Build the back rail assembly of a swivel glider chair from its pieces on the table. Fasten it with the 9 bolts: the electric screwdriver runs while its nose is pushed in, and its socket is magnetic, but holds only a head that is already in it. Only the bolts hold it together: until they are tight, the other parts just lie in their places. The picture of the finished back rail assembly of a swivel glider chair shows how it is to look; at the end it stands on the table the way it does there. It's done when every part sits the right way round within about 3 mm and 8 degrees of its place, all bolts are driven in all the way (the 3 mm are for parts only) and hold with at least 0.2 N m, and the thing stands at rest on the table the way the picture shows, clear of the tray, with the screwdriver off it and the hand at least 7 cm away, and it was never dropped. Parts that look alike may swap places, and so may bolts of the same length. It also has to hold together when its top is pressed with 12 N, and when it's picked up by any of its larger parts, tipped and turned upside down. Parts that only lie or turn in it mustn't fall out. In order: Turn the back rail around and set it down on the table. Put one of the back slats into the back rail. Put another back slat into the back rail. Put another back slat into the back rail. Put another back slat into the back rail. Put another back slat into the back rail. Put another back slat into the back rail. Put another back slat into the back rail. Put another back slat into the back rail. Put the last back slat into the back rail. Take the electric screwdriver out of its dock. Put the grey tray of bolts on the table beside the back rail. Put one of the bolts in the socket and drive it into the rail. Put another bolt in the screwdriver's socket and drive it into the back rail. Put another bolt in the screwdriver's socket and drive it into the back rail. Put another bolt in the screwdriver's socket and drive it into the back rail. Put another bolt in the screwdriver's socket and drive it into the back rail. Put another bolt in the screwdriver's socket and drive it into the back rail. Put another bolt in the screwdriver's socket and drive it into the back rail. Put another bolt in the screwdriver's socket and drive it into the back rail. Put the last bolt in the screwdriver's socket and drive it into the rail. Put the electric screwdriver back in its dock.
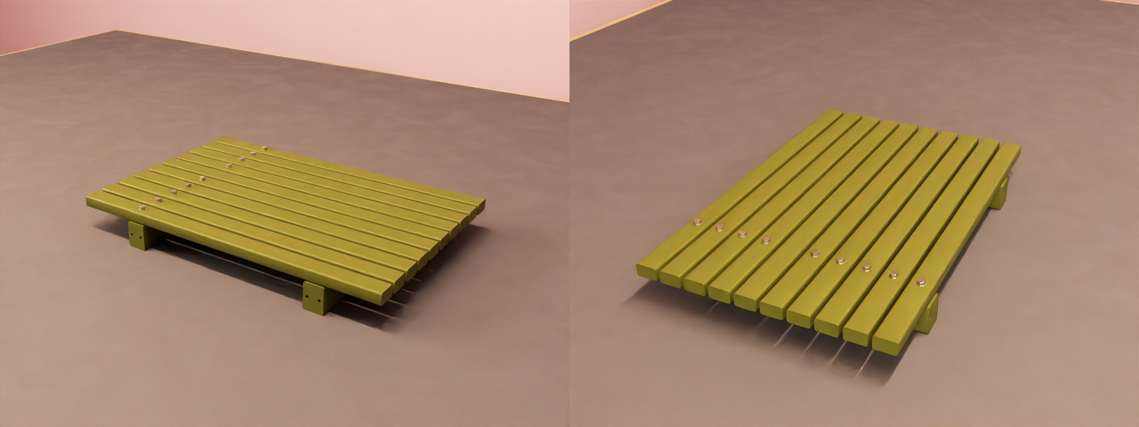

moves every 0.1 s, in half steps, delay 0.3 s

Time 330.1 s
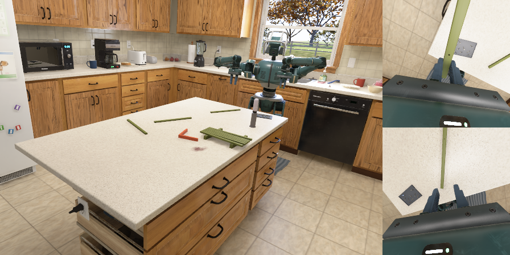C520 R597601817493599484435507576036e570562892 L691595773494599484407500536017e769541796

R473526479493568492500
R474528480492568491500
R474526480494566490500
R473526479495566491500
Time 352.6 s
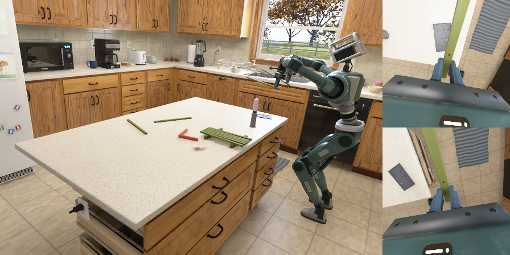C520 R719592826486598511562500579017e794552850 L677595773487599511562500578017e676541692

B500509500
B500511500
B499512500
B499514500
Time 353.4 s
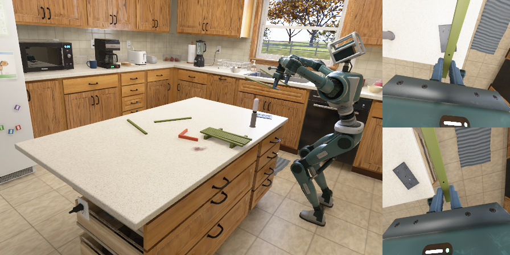C520 R714592819486598511562500579017e789552844 L672595766487599511562500578017e671541686

B499521500
B500523500
B500525501
B499526501
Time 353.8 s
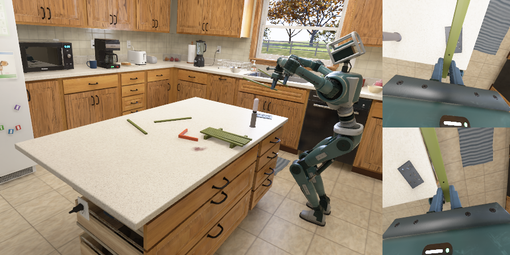C520 R709592812486598511561500579017e784552837 L667595759487599510562500579017e666541679

B499527500
B499529500
B500530501
B500531501
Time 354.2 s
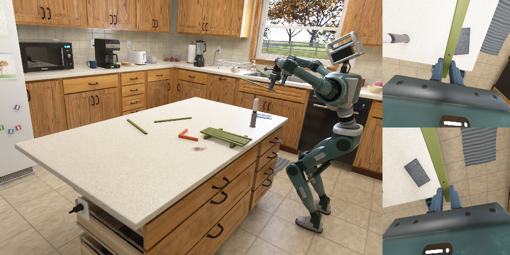C520 R702592803486598511561500579017e777552828 L660595750487599511562500579017e660541671

B499533500
B499534500
B499534501
B499535501
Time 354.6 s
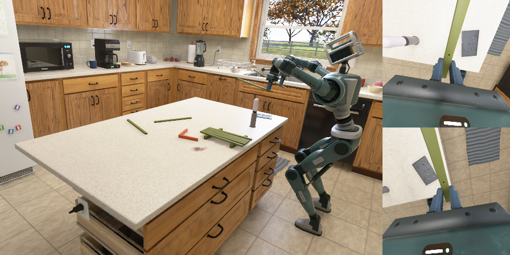C520 R693592792486598511561500579017e769552818 L652595739487599510562500579017e652541660

B499536500
B500537500
B500538501
B499538501
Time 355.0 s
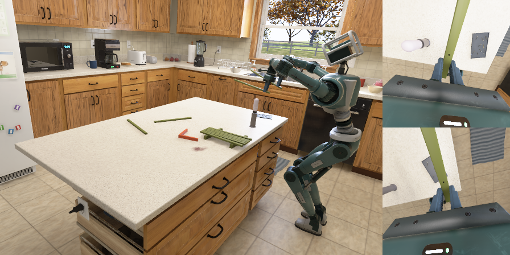C520 R684592780486598511561500579017e760552805 L643595727487599510562500579017e643541647

B499538500
B499538500
B499540501
B499540501
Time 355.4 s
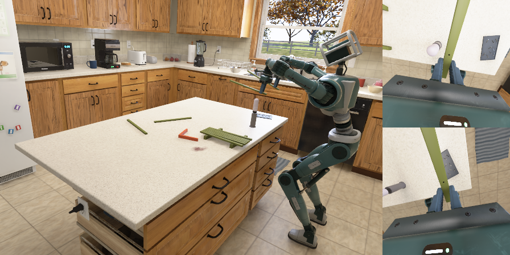C520 R674592766486598511561500579017e750552792 L633595713487599510561500579017e633541634

B499540501
B499541500
B499541500
B499540501
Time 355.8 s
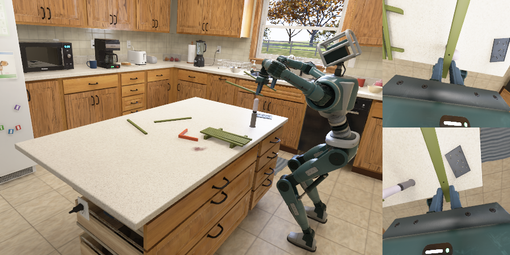C520 R663592752486598511561500579017e739552778 L622595698487599510561500579017e623541620

B499540501
B499539501
B499540500
B500540500
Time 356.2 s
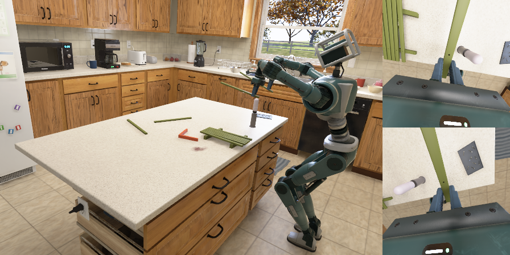C520 R652592737486598511561500580017e728552763 L611595684487599510561500579017e612541605

B500539501
B499538501
B499537501
B499537500
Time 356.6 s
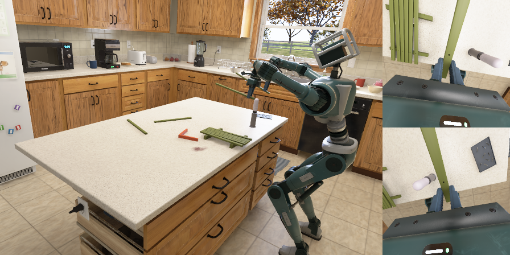C520 R642592723486598511561500580017e718552749 L601595669487599510561500579017e602541590

B499537500
B499536501
B499535501
B499534500
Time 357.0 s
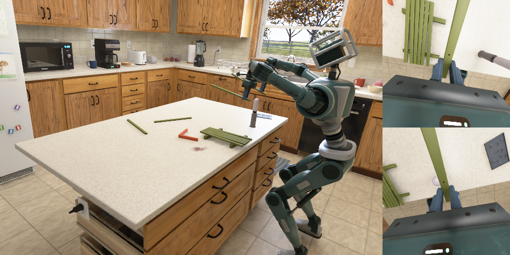C520 R632592709486598511560500580017e707552736 L591595656487599510561500579017e592541577

B500533500
B500532501
B499531501
B499530500
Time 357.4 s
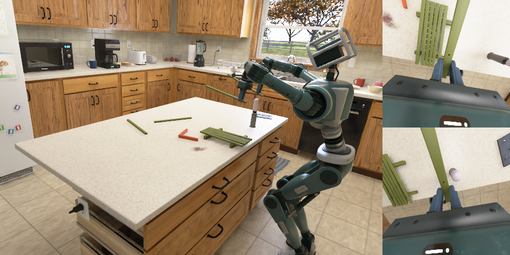C520 R623592696486598511560500580017e698552723 L582595643487599510561500579017e583541564

B499529500
B500527500
B500526501
B499525501
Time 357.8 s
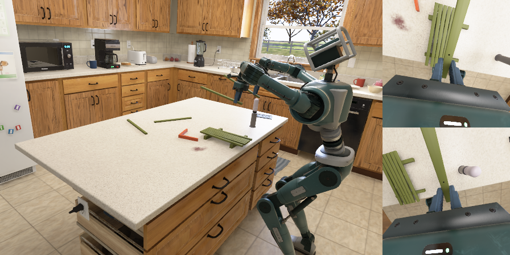C520 R614592685486598511560500580017e690552711 L574595631487599510561500580017e575541552

B499523500
B500521500
B500520500
B499519500
